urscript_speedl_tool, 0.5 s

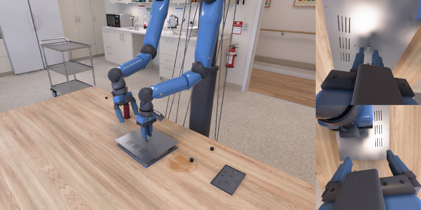R -150 541 970, 28 93 -24, -64 0 -77, 94. L -58 622 920, -1 100 -1, 72 1 69, 24. Base. Camera 694, 0 44 90, 100 0 0

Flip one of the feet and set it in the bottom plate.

speedl(in_tool([0.000, 0.000, 0.000, 0.00, 0.00, 0.00]), a=5) # right
rq_move(0) # right
speedl(in_tool([0.001, 0.000, -0.024, 0.00, 0.00, 0.00]), a=5) # left
rq_move(189) # left
set_base([0.000, 0.000, 0.000])
